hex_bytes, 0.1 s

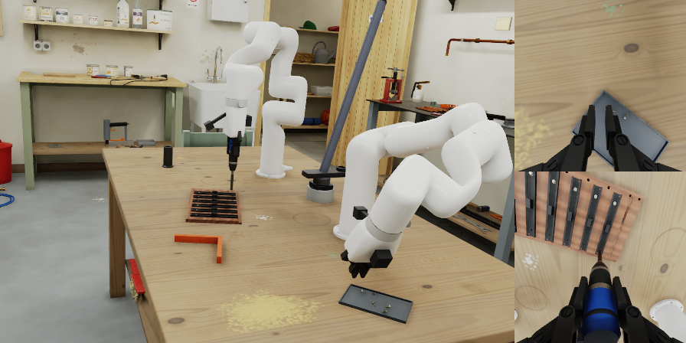R -57 379 1646, -1 100 1, -36 -1 93, 31. L 269 485 1002, -11 86 50, 98 0 20, 13. Camera 560, 2 27 96, 100 -7 0

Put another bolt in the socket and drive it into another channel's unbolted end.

800800800800800800FFF7518588038067F0807DAC
